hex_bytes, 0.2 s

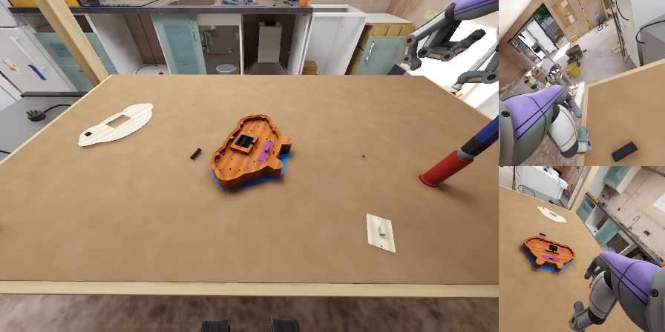R 291 116 279, 0 100 0, -64 0 77, 31, tips 16 15 107, 16 78 108, 7 43 74, -10 40 66. L -600 338 62, 0 100 0, 91 0 42, 11, tips 18 -29 106, 17 -66 108, 6 -43 74, -10 -40 66. Base. Head 0 50. Camera 1147, 0 77 64, 100 0 0

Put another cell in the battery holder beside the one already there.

800800800800800800AE98008008008008008008008008008008008007F97F888C800800800E2D800800800800800800800800800800800800800800800800800
